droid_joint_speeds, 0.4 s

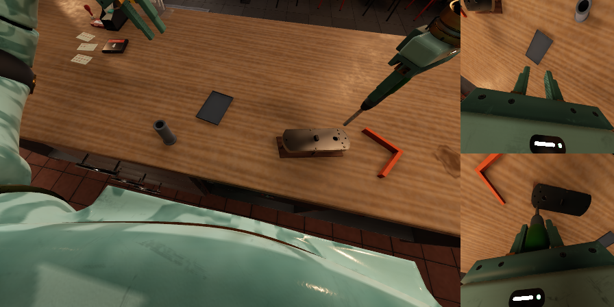R joints 132 48 -117 100 139 -99 37, 524 -272 217, 0 0 -100, -63 78 0, 35. L joints 83 50 -39 90 150 -139 99, 542 287 273, 4 -43 -90, -10 90 -43, 30. Torso joints 235. Base. Camera 170 14 485, 40 9 -91, 23 -97 0

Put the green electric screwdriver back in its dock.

[0.06, -0.01, 0.01, -0.02, 0.08, -0.07, 0.02, 0.77, 0.00, 0.00, 0.00, 0.00, 0.00, 0.00, 0.00, 0.73, 0.000, 0.000, 0.000, 0.000]
